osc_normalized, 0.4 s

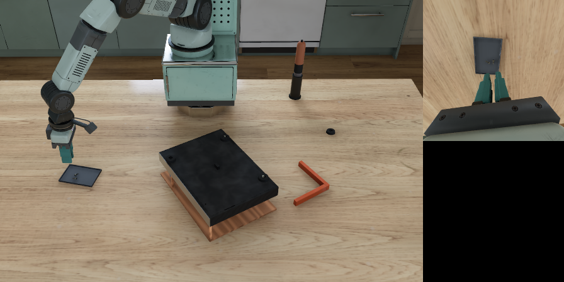R 416 -397 96, 0 -9 -100, 100 3 0, 12. Camera 1460 63 1033, -77 -1 -64, -1 100 -1

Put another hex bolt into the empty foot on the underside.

[0.004, 0.001, -0.270, -0.425, 0.043, -0.343, 0.75]
